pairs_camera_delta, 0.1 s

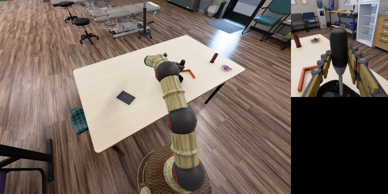R 302 -260 904, 98 13 12, -4 81 -59, 36. Base. Camera 793, 0 -59 -81

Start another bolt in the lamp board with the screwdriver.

position x=+5 y=+9 z=+11 rotation rx=+0.0 ry=+0.1 rz=-0.1 grip=-36 | base forward=+0 left=+0 turn_left=+0.0
